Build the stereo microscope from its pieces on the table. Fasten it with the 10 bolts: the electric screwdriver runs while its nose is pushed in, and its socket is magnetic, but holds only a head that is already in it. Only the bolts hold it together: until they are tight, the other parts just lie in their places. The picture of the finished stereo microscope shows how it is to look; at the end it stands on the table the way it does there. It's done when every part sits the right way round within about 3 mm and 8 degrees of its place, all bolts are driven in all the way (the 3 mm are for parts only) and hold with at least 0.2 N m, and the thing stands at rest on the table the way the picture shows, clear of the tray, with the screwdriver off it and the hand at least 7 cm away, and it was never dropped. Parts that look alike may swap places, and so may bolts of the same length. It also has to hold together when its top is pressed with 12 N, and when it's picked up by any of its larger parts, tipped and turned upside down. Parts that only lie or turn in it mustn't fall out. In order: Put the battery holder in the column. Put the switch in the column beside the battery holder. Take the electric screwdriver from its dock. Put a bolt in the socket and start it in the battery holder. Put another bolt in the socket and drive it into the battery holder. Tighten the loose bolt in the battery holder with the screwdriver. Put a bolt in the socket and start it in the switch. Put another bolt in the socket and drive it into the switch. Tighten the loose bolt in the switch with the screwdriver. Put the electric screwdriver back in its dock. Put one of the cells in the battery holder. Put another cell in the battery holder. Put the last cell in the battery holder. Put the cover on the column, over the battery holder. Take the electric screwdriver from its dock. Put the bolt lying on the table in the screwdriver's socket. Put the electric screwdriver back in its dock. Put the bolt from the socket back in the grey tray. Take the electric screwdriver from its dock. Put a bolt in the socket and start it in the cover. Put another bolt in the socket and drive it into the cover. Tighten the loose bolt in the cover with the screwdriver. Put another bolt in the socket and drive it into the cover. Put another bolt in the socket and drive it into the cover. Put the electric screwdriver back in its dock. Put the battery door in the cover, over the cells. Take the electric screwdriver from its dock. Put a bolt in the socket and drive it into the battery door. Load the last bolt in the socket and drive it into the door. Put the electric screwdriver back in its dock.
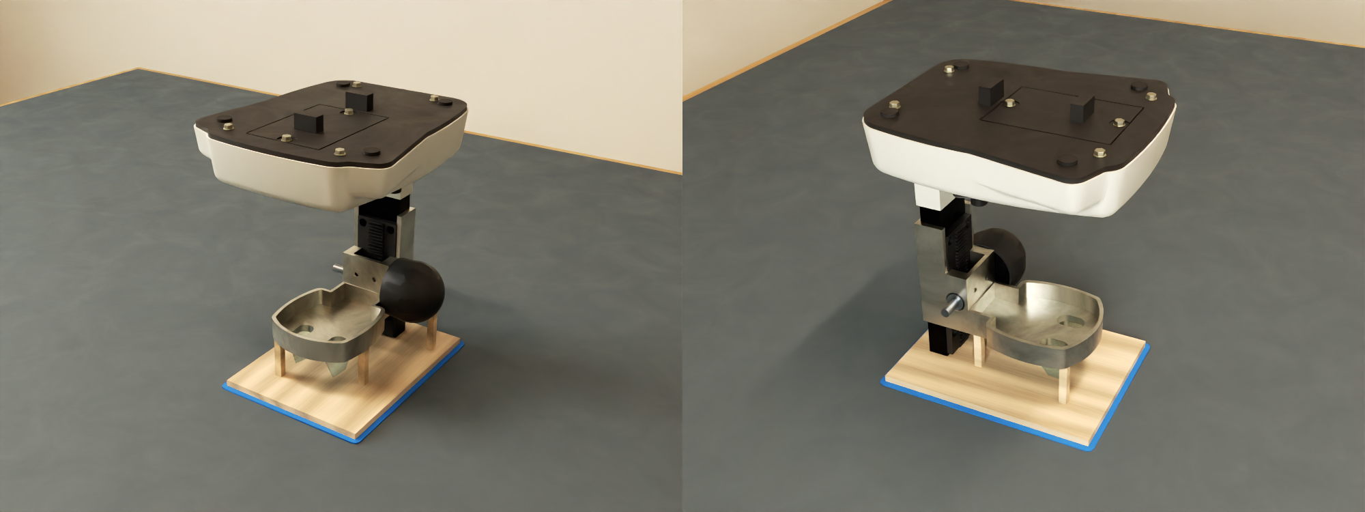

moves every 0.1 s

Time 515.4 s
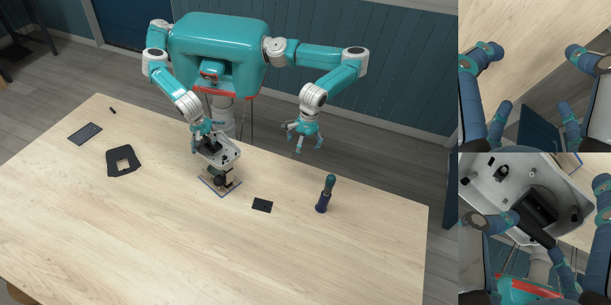C547 R476705460523595522432499574047t500470623i575500622m500531623r415500618e427653511 L562699449501600500410501545083t500548623i549500623m500452623r451500623e613649501

L467488539501493500500
L468489539501493501500
L468490539500493501500
L470491537500494500500e493495493
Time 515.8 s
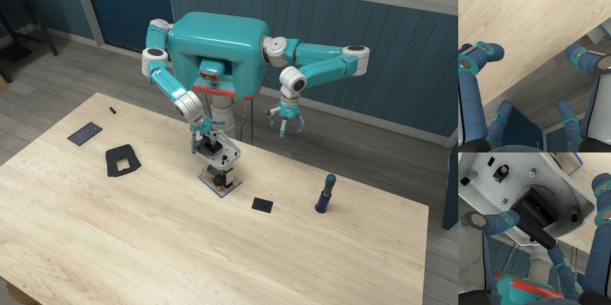C547 R476705460523595522432499574047t500470623i575500622m500531623r415500618e427653511 L548695466501600499406501535083t500548623i549500623m500452623r451500623e612647500

L478492530500495500500
L486493520
L494495510501498501500
hold
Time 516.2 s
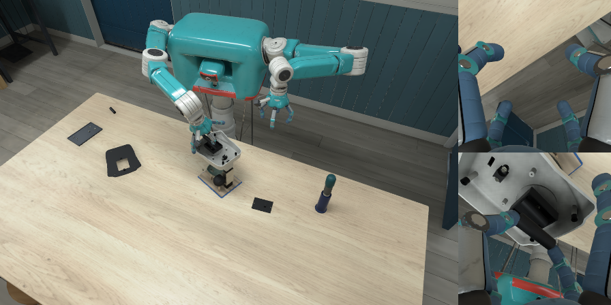C547 R476704460523595522432499574047t500470623i575500622m500531623r415500618e427653511 L541693475501600500405501530083t500548623i549500623m500452623r451500623e610646498

L500499501500500500500
hold
hold
R499498501 B500500501
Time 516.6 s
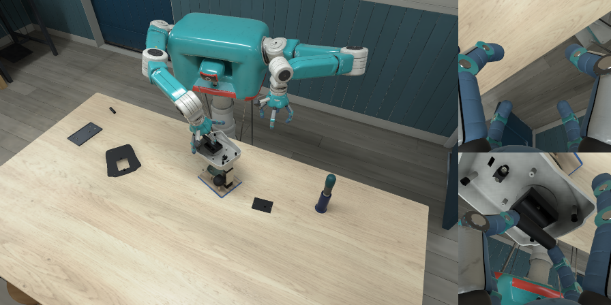C547 R476705460523595522432499574047t500470623i575500622m500531623r415500618e427653511 L541693475501600500405501530083t500548623i549500623m500452623r451500623e610646498

R498498501500501500500 L502498501 B500500503
R497498501 L504498502500499500500 B500500508
R497498501500501500500 L505498504500498500500 B499500513
R497498502 L507498505500498500500 B499500517
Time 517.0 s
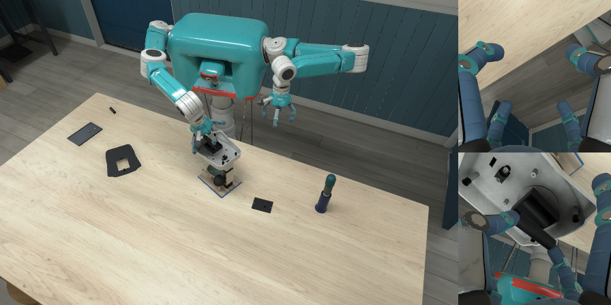C547 R477704460523595523432499573047t500470623i575500622m500531623r415500618e426653510 L545693477501600500404501526083t500548623i549500623m500452623r451500623e612645502

R494498502500501500500 L508498505500498500500 B499501519
R490499500500503500500 L506499504 B499502521
R488499500500503500500 L505499503500499500500 B499502522
R487499501500503500500 L504499502 B499503522
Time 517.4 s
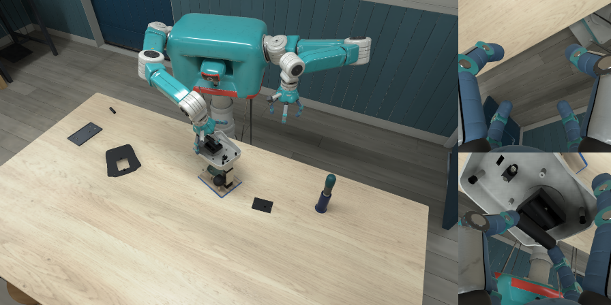C547 R479704460522595523430499571047t500470623i575500622m500531623r415500618e425652507 L551693482501600500402501520083t500548623i549500623m500452623r451500623e617644513

R487498501500504500500 L504499502 B499504522
R486499501500504500500 L503499501 B499505522
R486499501500504500500 B499506521
R487498501500504500500 L501498500 B499507519
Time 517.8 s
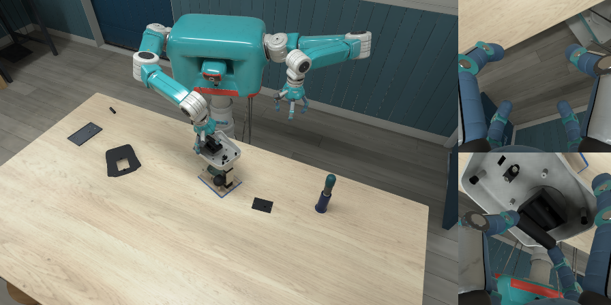C547 R480704460522595523430499571047t500470623i575500622m500531623r415500618e420651503 L558693487501600500401501513083t500548623i549500623m500452623r451500623e621644523

R488498501500503500500 L500498499 B499508516
R489498502500503500500 L499498499500501500500 B499508514
R491499502500503500500 L498499498 B500509511
R493499501500502500500 L498499498499501500500
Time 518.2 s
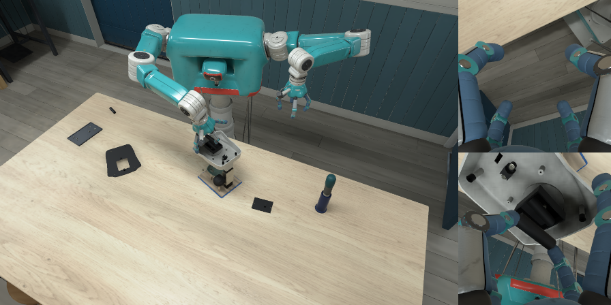C547 R479704461522595523431499572047t500470623i575500622m500531623r415500618e417650501 L560693490501600500401501511083t500548623i549500623m500452623r451500623e622644528

R494499501 L497499497499502500500
R495498502500501500500 L496499497500502500500
R496498501500502500500 L497499497
R497499500m500488496 L498499498
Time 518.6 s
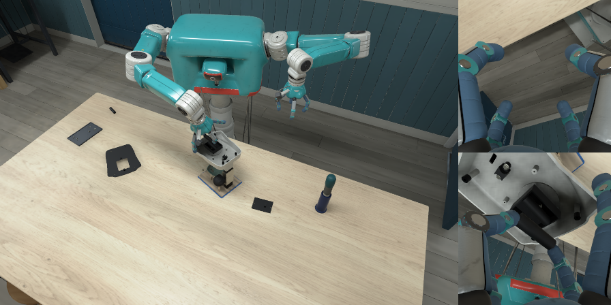C547 R477704461523595522432499573047t500470623i575500622m500531623r415500618e414650501 L559693489501600500401501512083t500548623i549500623m500452623r451500623e621645526

hold
hold
R500498502
L500498501500501500500
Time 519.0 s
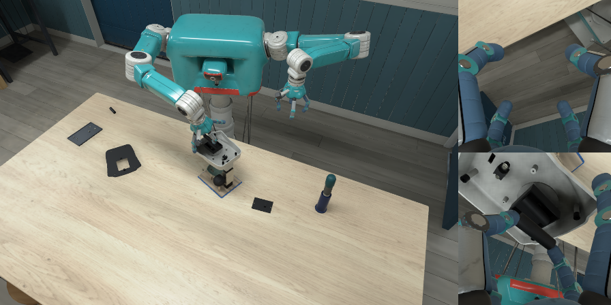C547 R477705461523595522432499574047t500470623i575500622m500530623r415500618e414650501 L559693488501600500401501512083t500548623i549500623m500452623r451500623e621645526

Rm500489497
hold
L500499501 B500500500
hold
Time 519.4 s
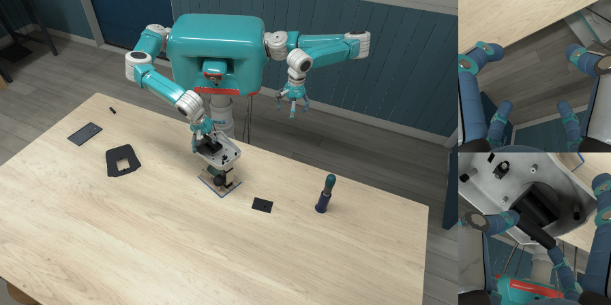C547 R477705462523595523432499573047t500470623i575500622m500531623r415500618e414650502 L559693489501600500401501513083t500548623i549500623m500452623r451500623e621645526

hold
R500499500
R499500499
hold
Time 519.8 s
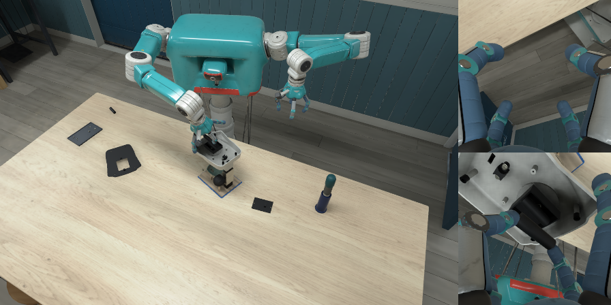C547 R477705461523595523432499573047t500470623i575500622m500531623r415500618e414650501 L559693488501600500401501513083t500548623i549500623m500452623r451500623e621645526

hold
L500498501
hold
hold
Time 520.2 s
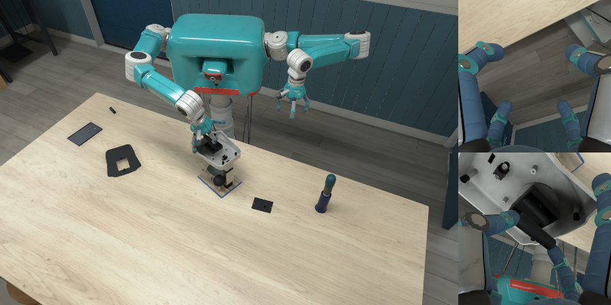C547 R477705461523595523432499573047t500470623i575500622m500531623r415500618e414650501 L559693488501600500401501513083t500548623i549500623m500452623r451500623e621645526

hold
hold
hold
hold
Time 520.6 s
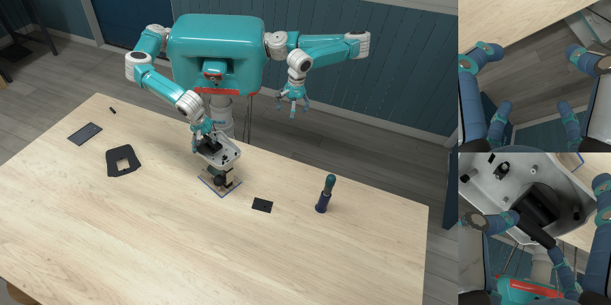C547 R477705461523595522432499573047t500470623i575500622m500531623r415500618e414650501 L559693488501600500401501513083t500548623i549500623m500452623r451500623e621645526

hold
hold
hold
hold
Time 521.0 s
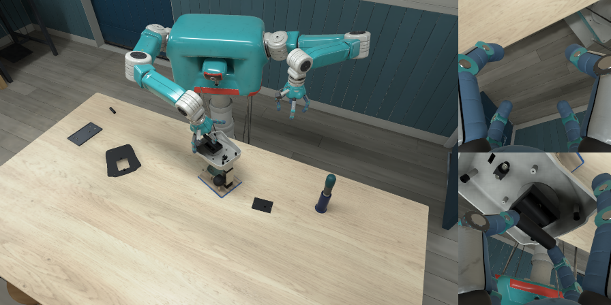C547 R477705461523595522432499573047t500470623i575500622m500531623r415500618e414650501 L559693488501600500401501513083t500548623i549500623m500452623r451500623e621645526

R500500501
R501508499504501503500
R501516498507501506500
R503516499505500505500
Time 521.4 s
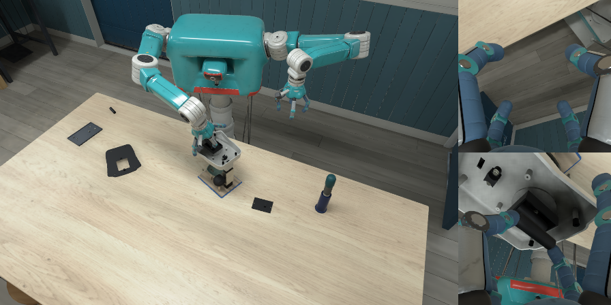C547 R477710461518594528433490574047t500470623i575500622m500531623r415500618e419653501 L559693488501600500401501513083t500548623i549500623m500452623r451500623e621645526

R502513502502500503500
R501509503
R501506502
R502502500499500499500
